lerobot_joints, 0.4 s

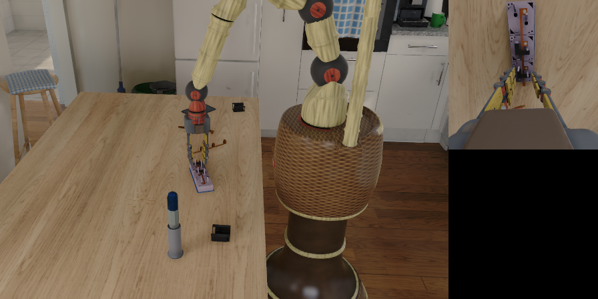R joints -1 18 42 100 1 19 -107, 497 10 57, 0 0 -100, 96 29 0, 39. Torso joints 255. Base. Camera 330 1503 944, 4 -87 -49, -100 -5 1
{"j1.pos": -1.0, "j2.pos": 18.1, "j3.pos": 42.3, "j4.pos": 100.1, "j5.pos": 0.9, "j6.pos": 19.1, "j7.pos": -106.9, "grip.pos": 29, "t1.pos": 255.0, "forward.pos": 0.0, "left.pos": 0.0, "turn_left.pos": 0.0}

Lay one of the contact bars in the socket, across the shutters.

{"j1.pos": -0.9, "j2.pos": 15.7, "j3.pos": 41.2, "j4.pos": 101.3, "j5.pos": 0.8, "j6.pos": 21.4, "j7.pos": -106.9, "grip.pos": 29, "t1.pos": 255.0, "forward.pos": 0.0, "left.pos": 0.0, "turn_left.pos": 0.0}
